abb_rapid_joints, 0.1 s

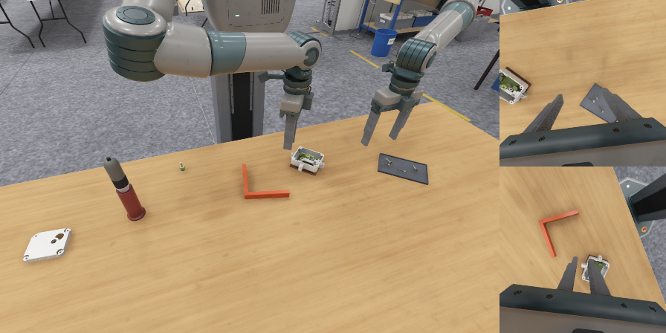R joints 81 19 -100 116 -104 82 47, 461 -11 120, 0 1 -100, -79 61 1, 26. L joints 75 56 -97 119 73 -77 65, 496 295 88, 0 0 -100, 0 100 0, 98. Torso joints 751. Base. Camera 994 -313 589, -69 23 -69, 32 95 0
T_ROB_R: MoveAbsJ [81.0,18.9,-100.4,116.4,-103.9,81.7,46.9], vmax, fine, tool0;
T_ROB_R: g_MoveTo 25.6;
T_ROB_L: MoveAbsJ [75.0,56.0,-97.2,118.7,72.7,-77.0,65.1], vmax, fine, tool0;
T_ROB_L: g_MoveTo 98.2;
Set_torso [751.0];
Set_base [0.0,0.0,0.0];

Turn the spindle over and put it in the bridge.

T_ROB_R: MoveAbsJ [83.4,25.8,-103.1,119.7,-103.0,79.4,26.9], vmax, fine, tool0;
T_ROB_L: MoveAbsJ [75.3,56.1,-97.1,118.8,72.9,-77.2,65.1], vmax, fine, tool0;
Set_torso [748.3];
Set_base [0.1,0.0,0.0];
